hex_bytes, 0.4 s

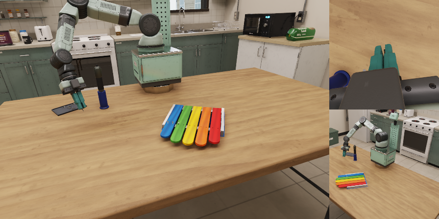R -385 360 816, 34 88 -33, -70 0 -71, 6. Camera 431, -2 43 90, 100 4 0

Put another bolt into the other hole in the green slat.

BCC6B4A007B560288BFFF
